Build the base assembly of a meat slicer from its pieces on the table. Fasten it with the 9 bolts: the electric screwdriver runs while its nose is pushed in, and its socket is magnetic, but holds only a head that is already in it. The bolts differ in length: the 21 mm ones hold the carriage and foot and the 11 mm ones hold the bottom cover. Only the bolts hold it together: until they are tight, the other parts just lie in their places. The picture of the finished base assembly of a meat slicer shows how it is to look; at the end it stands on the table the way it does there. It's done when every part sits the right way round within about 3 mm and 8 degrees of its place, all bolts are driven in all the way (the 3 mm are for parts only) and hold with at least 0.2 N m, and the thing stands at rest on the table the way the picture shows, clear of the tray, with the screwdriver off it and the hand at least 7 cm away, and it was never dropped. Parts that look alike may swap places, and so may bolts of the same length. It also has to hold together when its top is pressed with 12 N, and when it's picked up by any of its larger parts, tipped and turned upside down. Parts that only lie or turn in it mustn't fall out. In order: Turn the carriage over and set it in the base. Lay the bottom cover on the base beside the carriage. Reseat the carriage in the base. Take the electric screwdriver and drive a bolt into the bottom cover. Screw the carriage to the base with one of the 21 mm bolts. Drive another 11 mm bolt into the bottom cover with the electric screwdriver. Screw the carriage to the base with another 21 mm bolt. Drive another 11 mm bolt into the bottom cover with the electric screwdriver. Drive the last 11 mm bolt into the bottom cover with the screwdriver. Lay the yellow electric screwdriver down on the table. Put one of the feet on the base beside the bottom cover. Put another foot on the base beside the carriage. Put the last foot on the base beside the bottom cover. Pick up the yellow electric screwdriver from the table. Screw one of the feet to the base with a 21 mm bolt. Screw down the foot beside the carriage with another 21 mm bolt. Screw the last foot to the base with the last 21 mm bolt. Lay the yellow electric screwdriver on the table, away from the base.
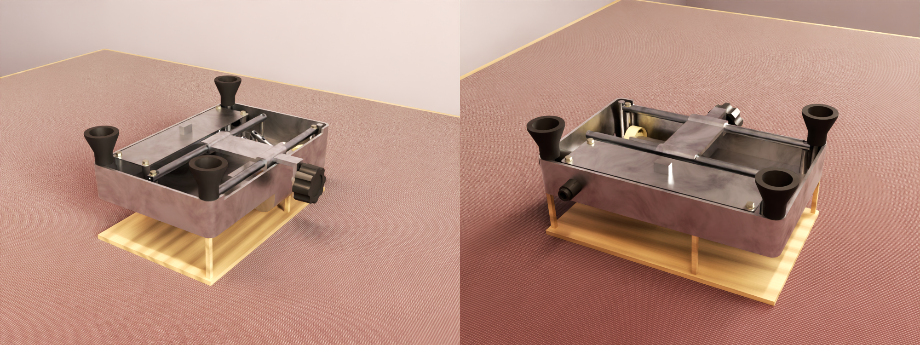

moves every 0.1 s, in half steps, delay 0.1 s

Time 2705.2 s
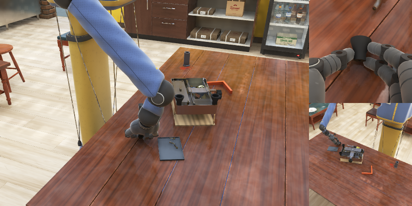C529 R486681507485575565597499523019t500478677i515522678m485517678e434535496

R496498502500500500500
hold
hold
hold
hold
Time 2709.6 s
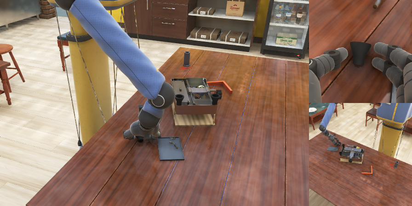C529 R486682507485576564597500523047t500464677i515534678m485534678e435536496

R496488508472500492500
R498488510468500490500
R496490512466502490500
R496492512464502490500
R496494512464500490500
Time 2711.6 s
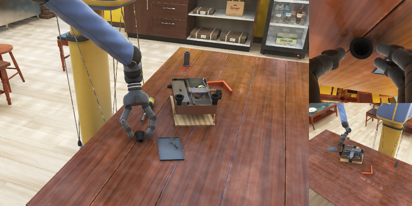C529 R485681512513583446597500523053t500461677i515538678m485537678e410530495

R498506508472500494500
R500504506478500494500
R496504506482500496500
R498500502488500498500
hold
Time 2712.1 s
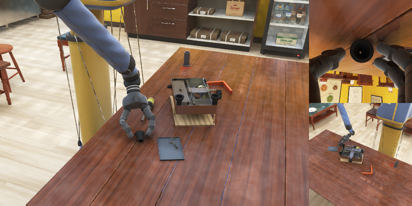C529 R484682513516569430597500523054t500461677i515538678m485537678e419536496

hold
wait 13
Ri500501500
Rt500502499i500499500m500498500
Rt500506499i500495500m500495500
Rt500506500
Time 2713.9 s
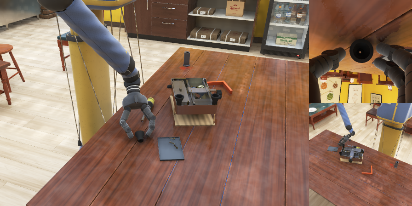C529 R484682513516569429597500523052t500462677i515537678m485537678e422536496

Rm500495500
Rt500504500i500495500m500495500
Rt500505500i500495500m500495500
Rt500505500i500495500m500495500
Rt500505500i500494500m500495500
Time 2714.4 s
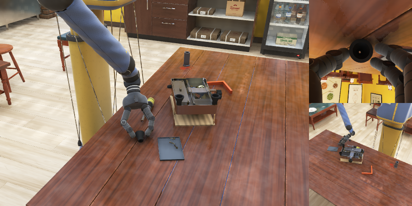C529 R484682513517569429597500523039t500470677i515534678m485529678e422536496

Rt500505500m500495500
Rt500505500i500494500m500495500
Rt500502500i500494499m500495500
Rt500499500i500498499m500495500
Rm500495500
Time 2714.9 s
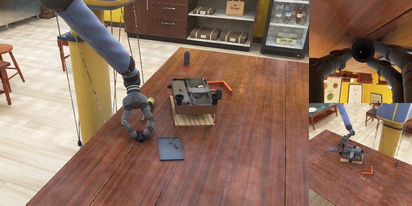C529 R484682513517569429597500523030t500475677i515533679m485522678e422536496

Rm500495500
Ri500499500m500495500
Rt500504499i500497499m500499499
Rt500508498i500494499m500497499
Rt500511496i500491498m500495497
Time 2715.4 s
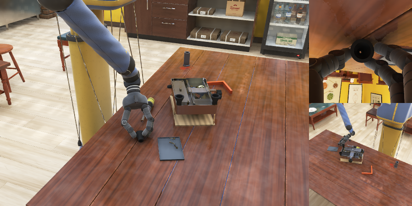C529 R484682513517569429597500523029t500474677i515533678m485518678e422536496

Rm500493498
Rt500509497i500491498m500492497
Rt500508498i500490498
hold
Rm500493498
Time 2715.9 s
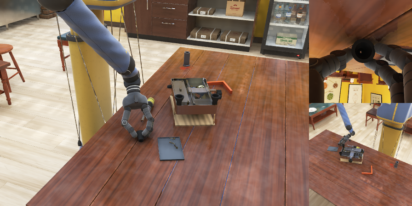C529 R484682513516569429597500523025t500477676i515533678m485517677e422536496

hold
hold
hold
hold
Ri500491498
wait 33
Rm500494498
hold
hold
hold
hold
R498494502
R496476504
R496456508502500500500i500491498
R498448520508500500500e446480498
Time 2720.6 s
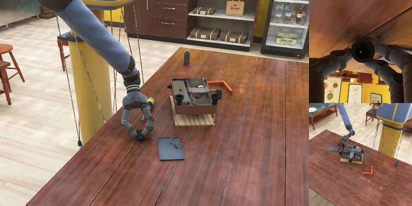C529 R484681513516569429597500523025t500476676i515532678m485517678e420535496

R500450530514498500500
R500454532516498502500
R502450538520500502500
R500440546526500502500
R500432554532500502500e476454492
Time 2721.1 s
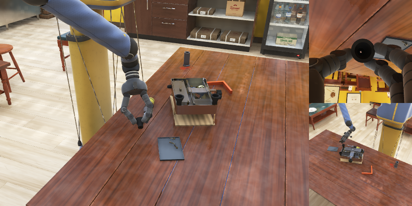C529 R484668520517577439597498524025t500476676i515532678m485517678e406532496

R506432558536502502500
R513438562538502504500
R513444568538502504500
R517448574538504502500
R523454576540506502500
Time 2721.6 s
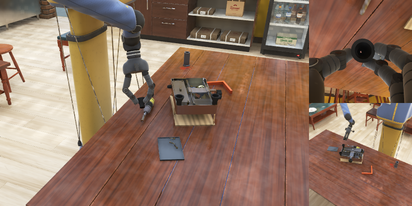C529 R486652536516593466597491522025t500477676i515532678m485517678e401521495

R529458578540506502500
R531462578540506502500
R535466578540508502500
R541472582538510502500
R549480584538512504500
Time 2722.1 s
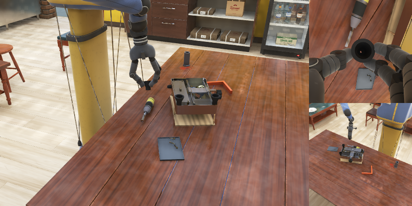C529 R493642557514599499598486512025t500477676i515532678m485517677e401517494

R553486584538514506500i500491498
R559488582536514506500e542518498
R563494581534514506500
R567500579534516508500
R563514575530518508500
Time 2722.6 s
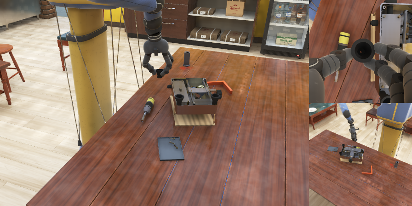C529 R507638578511595529599490495025t500477676i515532678m485516677e414524494

R559520568526516508500
R548524554520512506500
R534524538514508504500e530526506
R516528520
R504526506502502498500
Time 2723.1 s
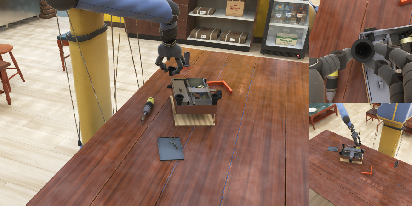C529 R521644594509588547598500482025t500477676i515532678m485516677e427536496

R500514502
hold
hold
hold
hold
hold
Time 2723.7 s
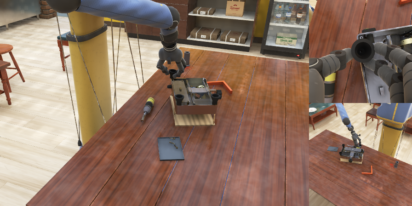C529 R522648595510587548598499481025t500477676i515532678m485516677e428538496

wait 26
Rt500508498m500496499
hold
Ri500490497
hold
hold
Rt500508497i500491498
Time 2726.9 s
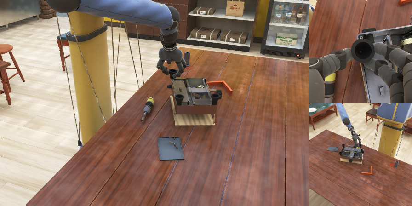C529 R522648595510587548598499481025t500476677i515531678m485516678e428538497

R502504516498500498500m500496498
R504512534498500492500
R504516544498500490500
R502514542496500490500
R502512532m500496499
